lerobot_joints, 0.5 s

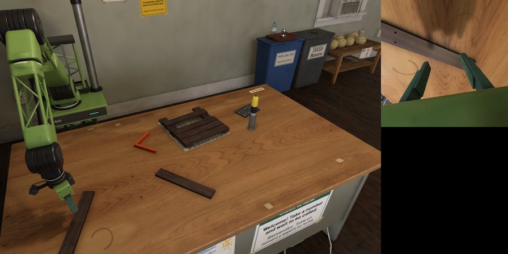R joints 5 45 97 7 41 -116, 892 -46 77, -3 8 -100, -96 -27 1, 69. Torso joints 569. Base. Camera 1696 81 876, -75 35 -56, 43 90 -1
{"j1.pos": 4.5, "j2.pos": 44.7, "j3.pos": 96.6, "j4.pos": 7.3, "j5.pos": 41.2, "j6.pos": -115.6, "grip.pos": 66, "t1.pos": 569.4, "forward.pos": 0.0, "left.pos": 0.0, "turn_left.pos": 0.0}

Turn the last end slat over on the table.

{"j1.pos": 5.8, "j2.pos": 52.6, "j3.pos": 76.4, "j4.pos": 5.7, "j5.pos": 57.7, "j6.pos": -147.0, "grip.pos": 74, "t1.pos": 569.4, "forward.pos": 0.1, "left.pos": 0.3, "turn_left.pos": 0.0}
